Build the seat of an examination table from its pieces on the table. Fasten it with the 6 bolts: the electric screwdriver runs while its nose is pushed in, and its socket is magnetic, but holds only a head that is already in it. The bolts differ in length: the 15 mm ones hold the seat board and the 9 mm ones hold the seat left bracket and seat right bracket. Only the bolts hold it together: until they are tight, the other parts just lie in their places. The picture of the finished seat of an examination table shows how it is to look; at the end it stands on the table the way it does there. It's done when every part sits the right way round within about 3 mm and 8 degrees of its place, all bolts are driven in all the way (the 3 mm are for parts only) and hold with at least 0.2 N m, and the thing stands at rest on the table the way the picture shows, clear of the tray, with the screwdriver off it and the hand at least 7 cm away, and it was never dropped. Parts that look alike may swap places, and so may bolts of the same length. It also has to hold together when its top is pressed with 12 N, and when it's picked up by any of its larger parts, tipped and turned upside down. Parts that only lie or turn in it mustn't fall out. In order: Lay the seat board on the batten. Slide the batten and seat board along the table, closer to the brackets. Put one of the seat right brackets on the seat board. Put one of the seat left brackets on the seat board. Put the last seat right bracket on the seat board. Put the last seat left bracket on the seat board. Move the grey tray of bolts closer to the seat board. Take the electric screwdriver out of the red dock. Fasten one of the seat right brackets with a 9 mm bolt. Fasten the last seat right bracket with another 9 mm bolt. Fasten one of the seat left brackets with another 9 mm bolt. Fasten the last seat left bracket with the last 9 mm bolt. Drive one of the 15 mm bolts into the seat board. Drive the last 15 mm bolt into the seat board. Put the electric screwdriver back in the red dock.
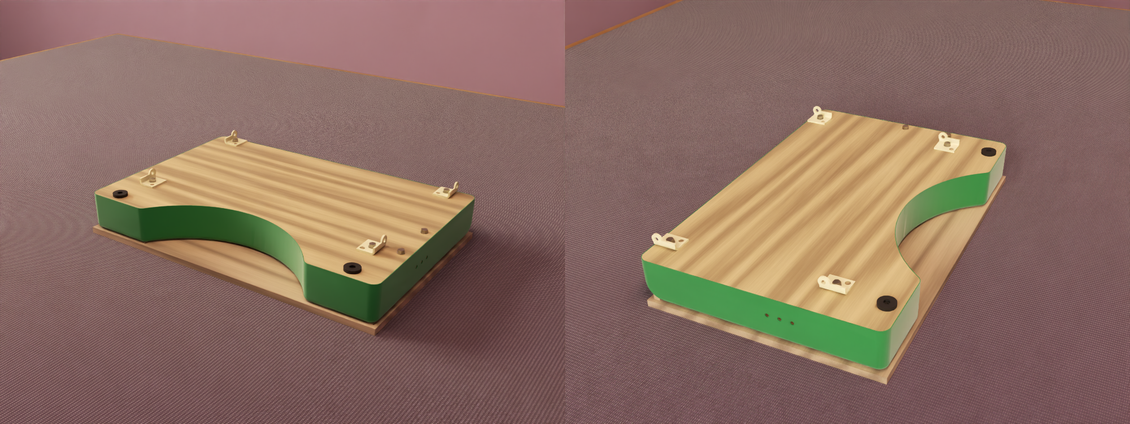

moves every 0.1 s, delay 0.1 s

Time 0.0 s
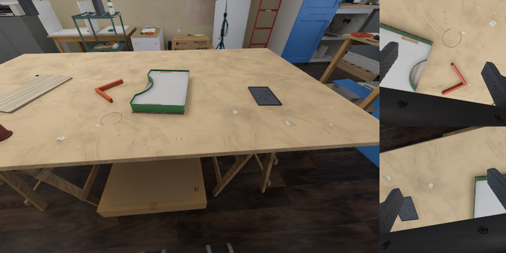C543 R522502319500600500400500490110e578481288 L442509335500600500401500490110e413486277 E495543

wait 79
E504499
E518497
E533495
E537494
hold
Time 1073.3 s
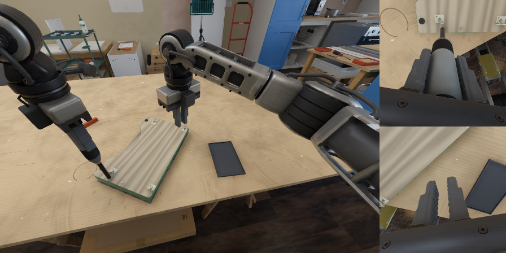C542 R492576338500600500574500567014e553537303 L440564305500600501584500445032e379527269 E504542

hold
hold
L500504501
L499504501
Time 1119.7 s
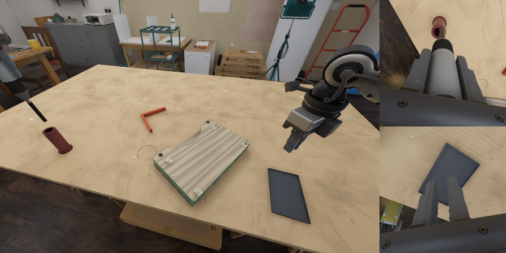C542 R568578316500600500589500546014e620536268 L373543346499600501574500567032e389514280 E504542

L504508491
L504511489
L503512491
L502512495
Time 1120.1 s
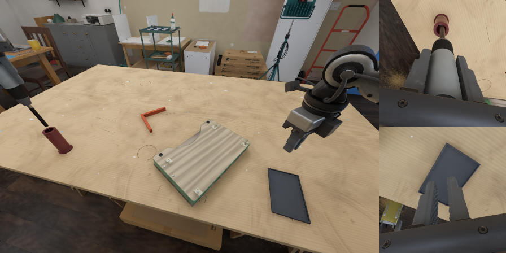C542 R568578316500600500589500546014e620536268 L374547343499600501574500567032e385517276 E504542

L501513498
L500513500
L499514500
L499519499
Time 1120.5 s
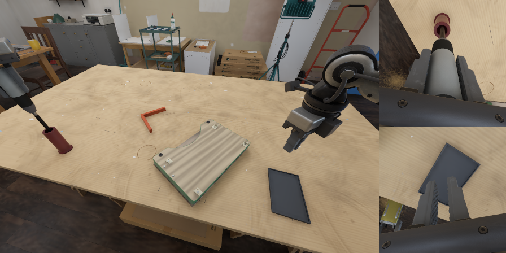C542 R568578316500600500589500546014e620536268 L374554342499600501574500567032e382520273 E504542

L500525499
L500527499
L500524499
L500518500
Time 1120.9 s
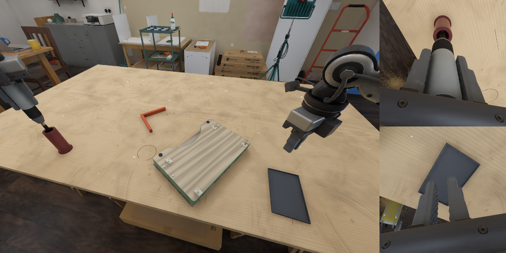C542 R568578316500600500589500546014e620536268 L374564342499600501574500567032e381524271 E504542

L501513501
L500511500
L500510499
L500509499
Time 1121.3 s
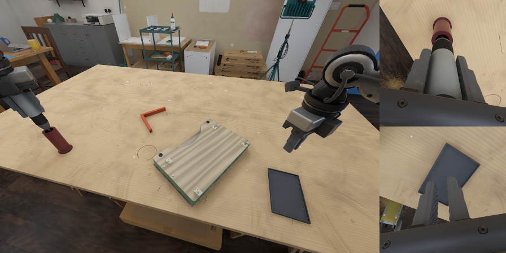C542 R568578316500600500589500546014e620536268 L374571342499600501574500567032e380526270 E504542

L501508500
L501505500
hold
L500499500
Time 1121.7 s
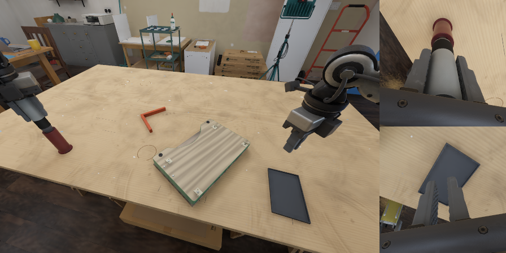C542 R568578316500600500589500546014e620536268 L375574342499600501574500567032e380527270 E504542

L500499500
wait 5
L500500500500500500530
hold
hold
hold
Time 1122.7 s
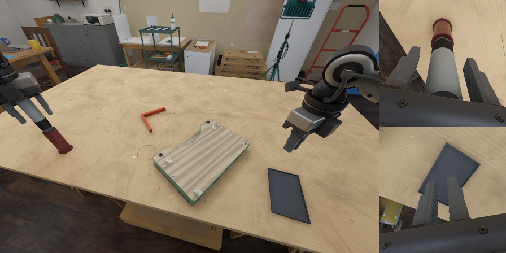C542 R568578316500600500589500546014e620536268 L374574342499600501574500567062e380527270 E504542

L500499500
L500493500
L500486499
L500478499
L500471500e503488503
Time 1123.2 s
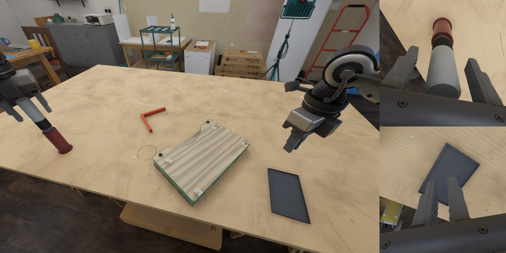C542 R568578316500600500589500546014e620536268 L375571342499600501574500567062e380526270 E504542

L500466500
L499464500
L499466500
L500469500
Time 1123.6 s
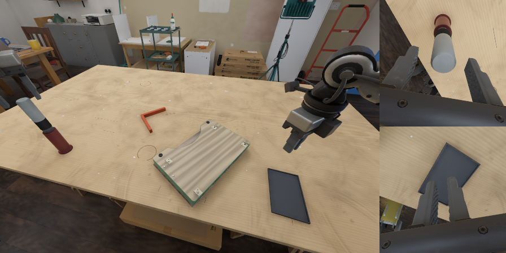C542 R568578316500600500589500546014e620536268 L374556342499600501574500567062e382520273 E504542

L500476500
L500483500
L500490500
hold
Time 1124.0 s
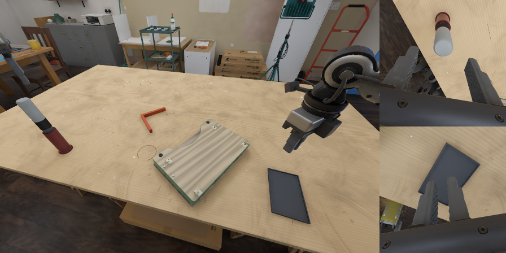C542 R568578316500600500589500546014e620536268 L374546342499600501574500567062e384517275 E504542

hold
hold
hold
hold
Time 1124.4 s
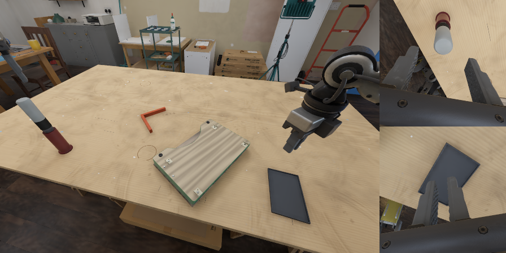C542 R568578316500600500589500546014e620536268 L374546342499600501574500567062e384517275 E504542

hold
hold
hold
hold
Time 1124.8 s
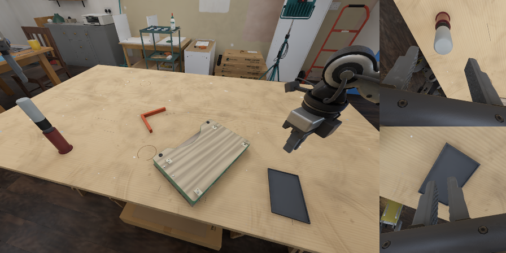C542 R568578316500600500589500546014e620536268 L374546342499600501574500567062e384517275 E504542

done
